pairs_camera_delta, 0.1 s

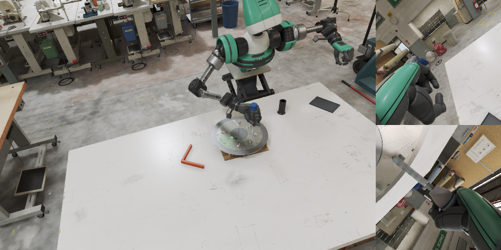R 347 -4 1289, 18 69 -70, 98 -12 14, 0, tips 35 64 102, 20 37 69, 6 36 69, -9 32 64, -21 30 62. L 849 -324 1417, 22 93 28, -18 -24 95, 2, tips 17 -34 106, 18 -60 108, 7 -43 74, -10 -40 66, -21 -39 59. Base. Camera 1064, -13 -74 -66

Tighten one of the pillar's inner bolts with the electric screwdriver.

R: position x=+1 y=+1 z=+2 rotation rx=+0.1 ry=-0.2 rz=+0.0 thumb thumb_x=-1 thumb_y=+2 thumb_z=-1 index index_x=+1 index_y=+6 index_z=-13 middle middle_x=+1 middle_y=+7 middle_z=-11 ring ring_x=-1 ring_y=+10 ring_z=-9 little little_x=+1 little_y=+10 little_z=-12 | L: position x=+0 y=+0 z=+0 grip=+1 thumb thumb_x=+0 thumb_y=+0 thumb_z=+0 index index_x=+0 index_y=+0 index_z=+0 middle middle_x=+0 middle_y=+0 middle_z=+0 ring ring_x=+0 ring_y=-1 ring_z=+0 little little_x=+0 little_y=+0 little_z=+0 | base forward=+0 left=+0 turn_left=+0.0
